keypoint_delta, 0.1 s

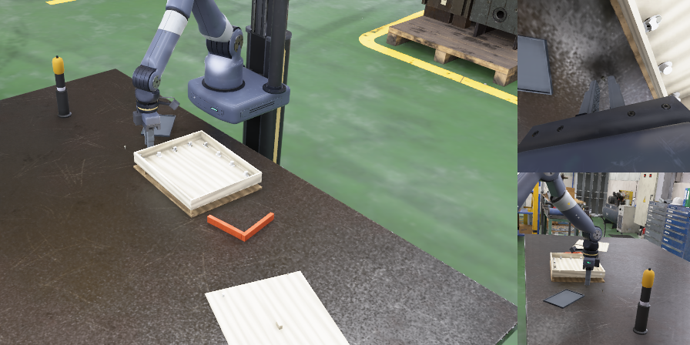R -296 1034 1777, 0 100 0, 41 0 -91, 17. Base. Camera 1062, 3 54 84, 100 -5 0

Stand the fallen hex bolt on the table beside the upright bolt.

R500501500502501494497500506 B500500500
